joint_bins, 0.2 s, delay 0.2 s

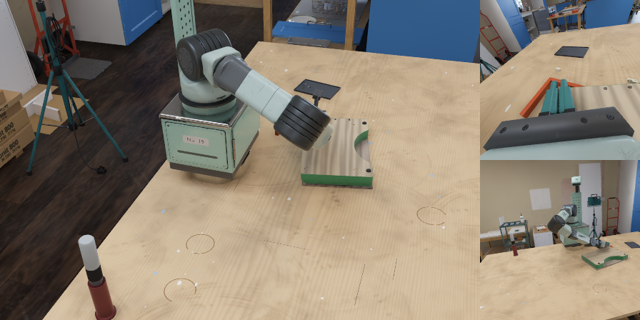R joints 36 93 46 127 32 15 22, 217 246 837, -31 90 -31, 95 32 0, 6. Camera 557 -1236 1749, -30 76 -58, 94 34 -5

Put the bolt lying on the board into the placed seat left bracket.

128 129 127 127 128 128 127 0
